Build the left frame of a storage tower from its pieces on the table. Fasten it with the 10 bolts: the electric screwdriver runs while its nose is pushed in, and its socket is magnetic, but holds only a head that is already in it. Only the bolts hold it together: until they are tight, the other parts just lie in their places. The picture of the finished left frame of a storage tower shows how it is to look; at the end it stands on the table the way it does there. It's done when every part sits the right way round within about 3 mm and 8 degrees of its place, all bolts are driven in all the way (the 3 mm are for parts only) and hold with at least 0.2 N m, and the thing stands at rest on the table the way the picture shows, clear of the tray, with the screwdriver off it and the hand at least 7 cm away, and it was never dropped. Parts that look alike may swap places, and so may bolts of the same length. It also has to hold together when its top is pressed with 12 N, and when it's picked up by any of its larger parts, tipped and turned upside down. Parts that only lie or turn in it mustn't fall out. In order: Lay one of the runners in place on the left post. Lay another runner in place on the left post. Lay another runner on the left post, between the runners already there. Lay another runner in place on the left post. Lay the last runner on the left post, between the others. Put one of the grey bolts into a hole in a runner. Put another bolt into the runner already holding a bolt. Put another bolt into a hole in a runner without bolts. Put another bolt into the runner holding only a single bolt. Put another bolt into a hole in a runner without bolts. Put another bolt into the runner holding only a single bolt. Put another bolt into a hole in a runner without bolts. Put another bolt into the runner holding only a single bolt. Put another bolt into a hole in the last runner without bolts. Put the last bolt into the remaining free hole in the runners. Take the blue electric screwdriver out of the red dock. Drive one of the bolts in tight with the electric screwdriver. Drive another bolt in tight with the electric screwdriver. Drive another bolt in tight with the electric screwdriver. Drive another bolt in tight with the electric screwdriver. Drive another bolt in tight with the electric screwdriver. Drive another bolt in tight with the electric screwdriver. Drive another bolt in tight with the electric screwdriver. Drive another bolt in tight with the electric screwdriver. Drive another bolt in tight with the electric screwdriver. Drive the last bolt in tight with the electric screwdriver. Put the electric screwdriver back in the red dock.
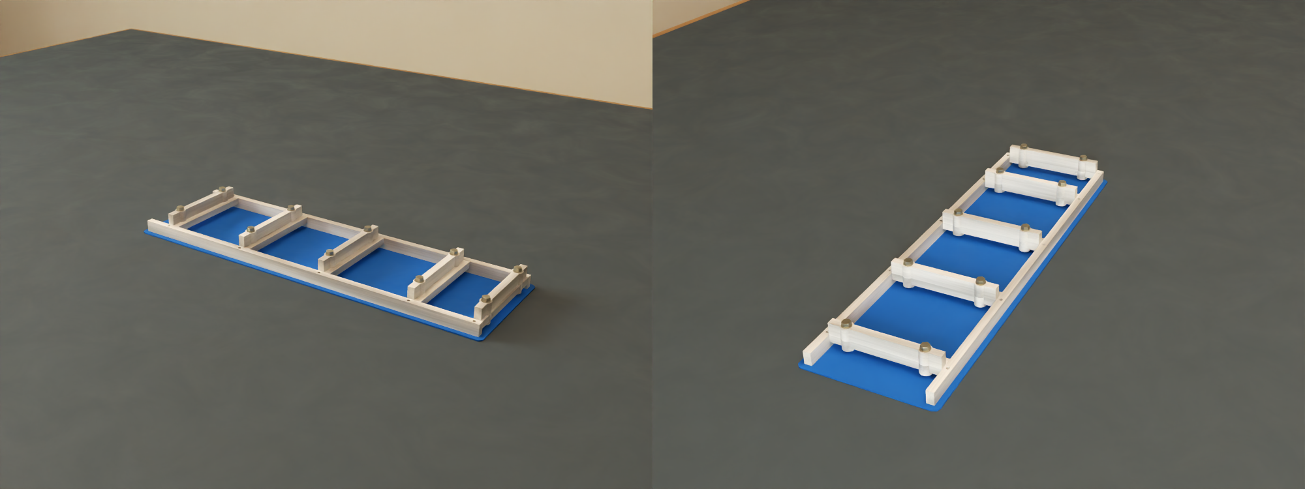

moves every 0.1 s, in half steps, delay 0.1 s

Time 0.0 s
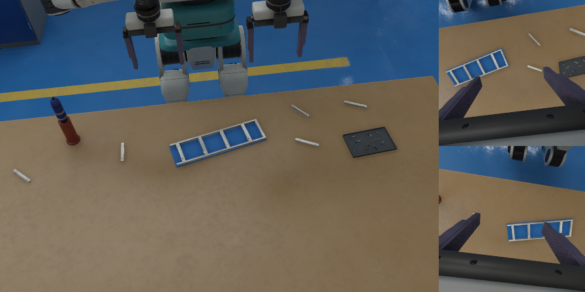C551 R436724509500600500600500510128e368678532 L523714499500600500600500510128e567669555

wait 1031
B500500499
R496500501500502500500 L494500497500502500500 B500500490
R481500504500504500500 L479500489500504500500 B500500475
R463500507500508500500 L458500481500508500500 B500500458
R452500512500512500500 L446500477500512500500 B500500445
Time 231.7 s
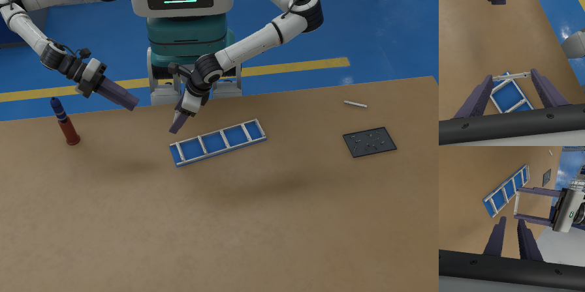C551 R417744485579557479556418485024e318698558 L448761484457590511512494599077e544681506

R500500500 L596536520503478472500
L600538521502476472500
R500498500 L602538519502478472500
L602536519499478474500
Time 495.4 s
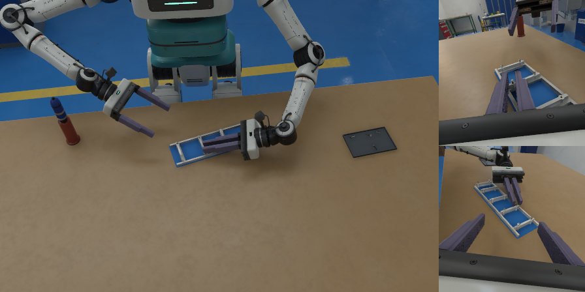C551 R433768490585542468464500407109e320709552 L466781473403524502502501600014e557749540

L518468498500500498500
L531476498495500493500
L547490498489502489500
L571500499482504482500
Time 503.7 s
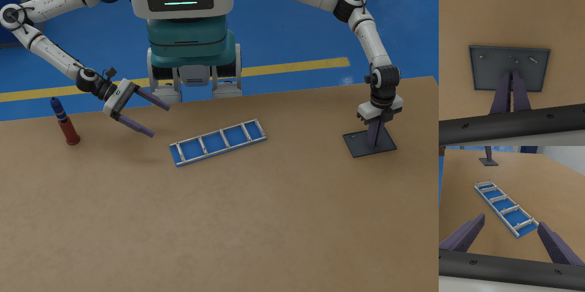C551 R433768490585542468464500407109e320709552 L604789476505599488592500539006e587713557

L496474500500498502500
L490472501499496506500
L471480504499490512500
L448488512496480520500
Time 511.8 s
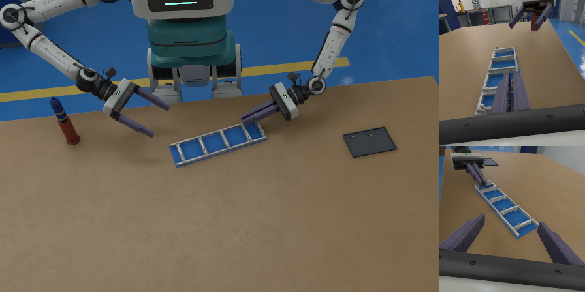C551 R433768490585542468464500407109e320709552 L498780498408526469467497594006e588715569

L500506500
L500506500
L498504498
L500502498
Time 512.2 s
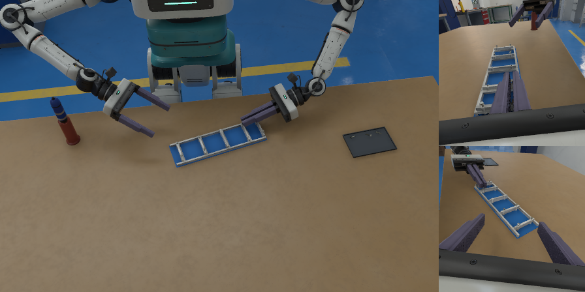C551 R433768490585542468464500407109e320709552 L498782498408526469467497594006e588716569

L502502500
hold
L500504502
hold
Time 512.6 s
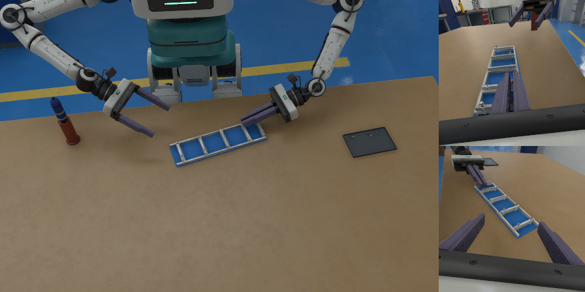C551 R433768490585542468464500407109e320709552 L498782498408526470468497595006e588716569

L498504500
hold
L500504500
hold
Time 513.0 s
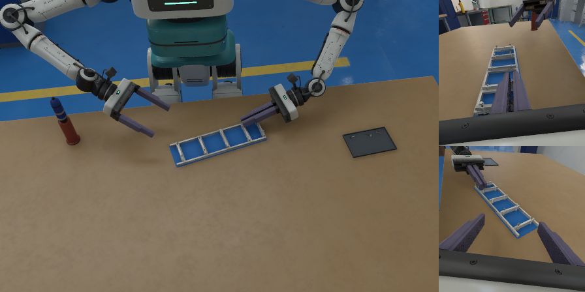C551 R433768490585542468464500407109e320709552 L498782498408526469467497595006e588717569

hold
hold
hold
hold
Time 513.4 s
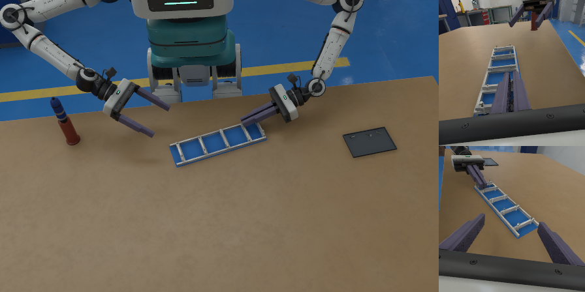C551 R433768490585542468464500407109e320709552 L498782498408526469468497595006e588717569

hold
hold
hold
hold
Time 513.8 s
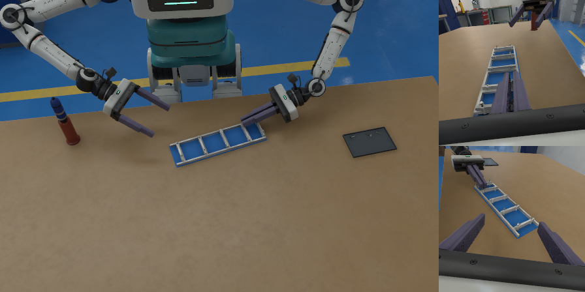C551 R433768490585542468464500407109e320709552 L498782498408526469468497595006e588717569

hold
hold
hold
hold
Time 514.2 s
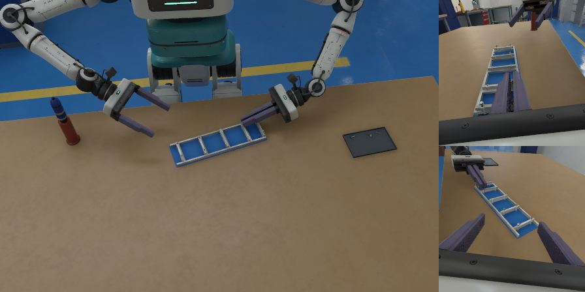C551 R433768490585542468464500407109e320709552 L498782498408526469468497595006e588717569

hold
hold
hold
hold
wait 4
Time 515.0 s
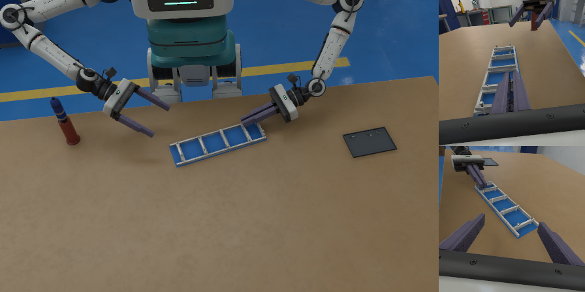C551 R433768490585542468464500407109e320709552 L498782498408526469468497595006e588717569

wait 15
L500504500500500500515
L500504500500500500508
hold
hold
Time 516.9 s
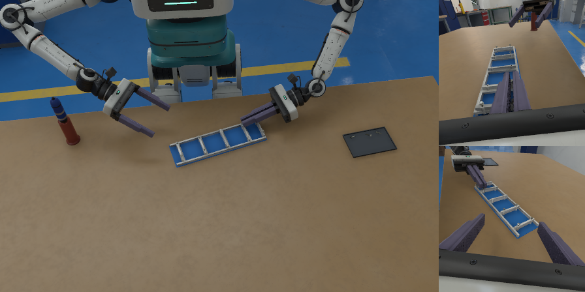C551 R433768490585542468464500407109e320709552 L498782498408525469468497595006e588717569

hold
hold
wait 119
L500498500
L502490500
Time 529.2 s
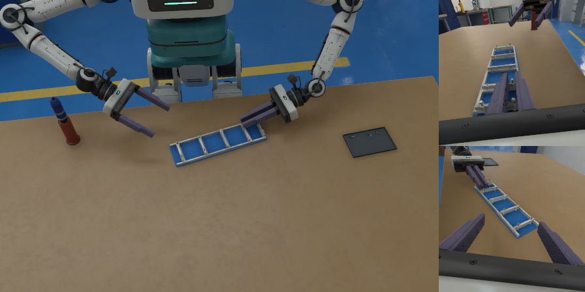C551 R433768490585542468464500407109e320709552 L498782498408526469468497595014e588717569

L508482503
L514472504
L520468504504500499500
L530478502514498498500
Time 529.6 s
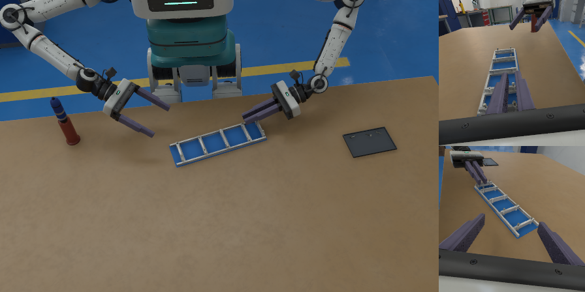C551 R433768490585542468464500407109e320709552 L501777498409527469467496594014e590711570

L542492499527494497500
L561502498541488493500
L577504496554484491500
L589504495560480489500
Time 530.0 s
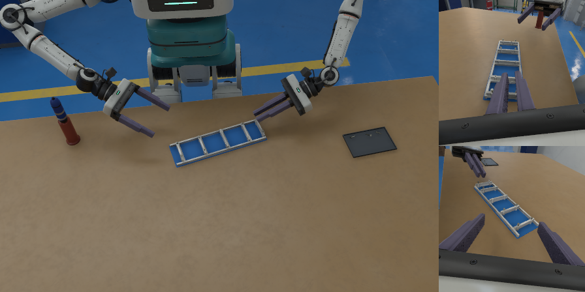C551 R433768490585542468464500407109e320709552 L512776498412538471461475588014e591704571

L596506494562476490500
L598506492560472487500
L598506490558468487503
L594506492558466485500
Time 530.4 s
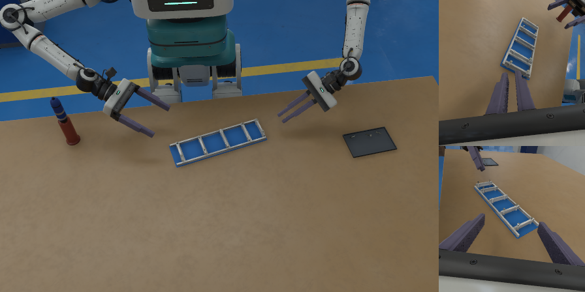C551 R433768490585542468464500407109e320709552 L533777496422558477442445560014e591697573

L588504493556464485500
L586504491552460484500
L586506491551458482495
L588504489547456480500
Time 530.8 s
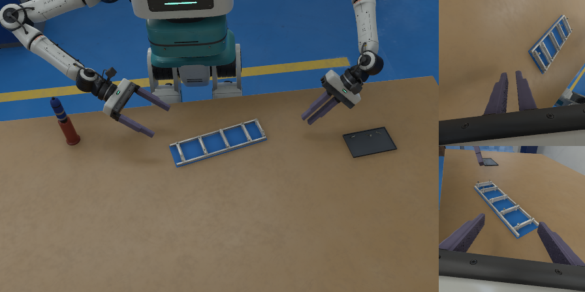C551 R433768490585542468464500407109e320709552 L553778494436575484424437515017e591696573

L591502485545454479500
L587506485543452479505
L584510486539450477500
L585510484537448474500
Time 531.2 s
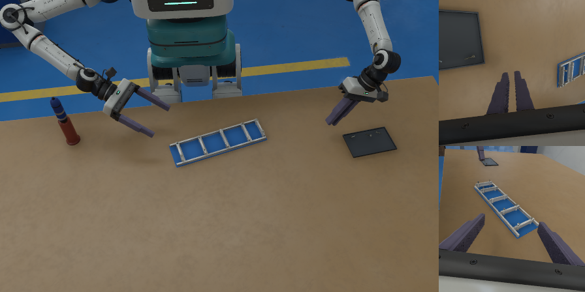C551 R433768490585542468464500407109e320709552 L572779491453588492418453467012e591702569

L585508482534448474500
L587508481530446471500
L589510481528446471503
L583512482523450475500
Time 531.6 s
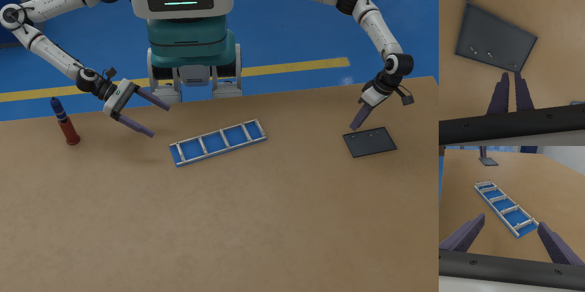C551 R433768490585542468464500407109e320709552 L592781487474597499434482427015e588709560

L570516485517458476496
L548518488510472481500
L525520491505486489500
L511520493
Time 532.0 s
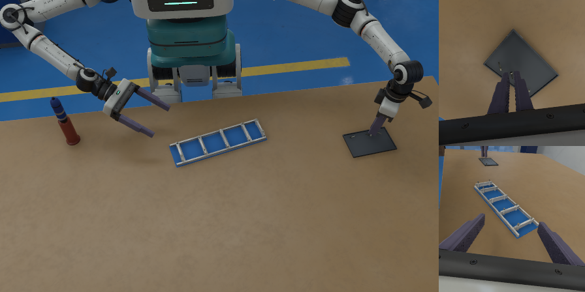C551 R433768490585542468464500407109e320709552 L605784484487599506455499411011e585713550

L502516496
L500512498
L500508498
L500506500
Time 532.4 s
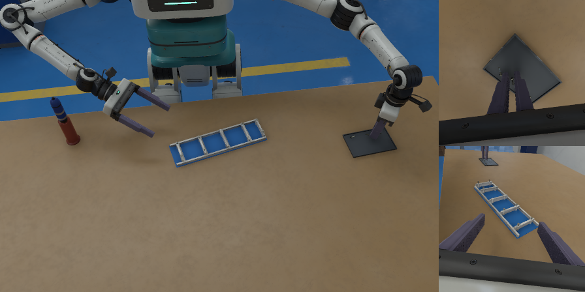C551 R433768490585542468464500407109e320709552 L606787483489599506456500410011e583714548

L498506502500498500500
L498506502
L500506500
L500506500
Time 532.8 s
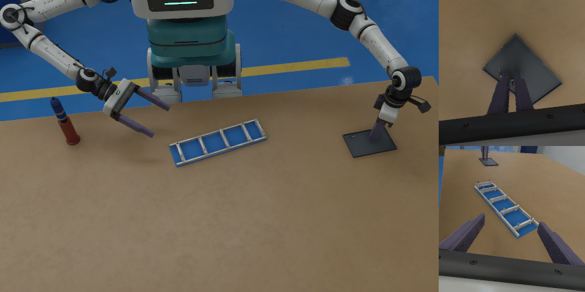C551 R433768490585542468464500407109e320709552 L606788484489599506456500410011e583715548

hold
L500504500
hold
L500502500
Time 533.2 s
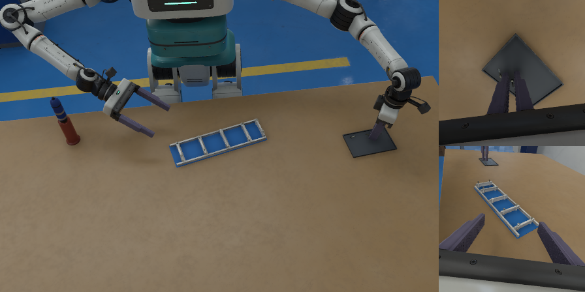C551 R433768490585542468464500407109e320709552 L606789484489599506456500410011e583715548

L500502502
hold
L500502500
hold
hold
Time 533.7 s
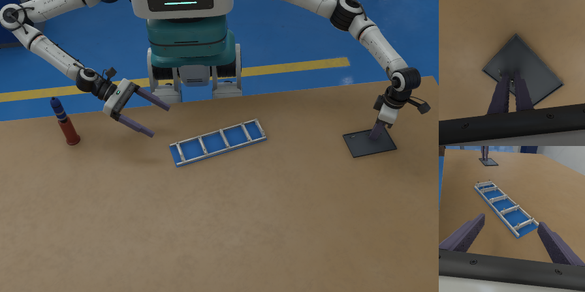C551 R433768490585542468464500407109e320709552 L606789484489599506456500410011e583715548

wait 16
L500502500500500500489
hold
hold
hold
hold
hold
